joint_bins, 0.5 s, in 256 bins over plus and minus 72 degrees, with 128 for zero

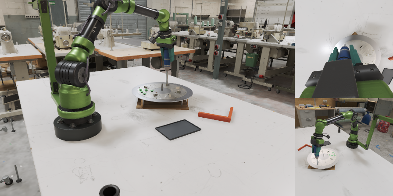R joints -36 39 -33 68 4 73 -35, 547 170 195, 27 9 -96, 31 -95 0, 37. Camera -172 -743 401, 51 79 -35, 84 -54 1

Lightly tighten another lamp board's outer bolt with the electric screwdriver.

128 128 128 128 128 128 128 1
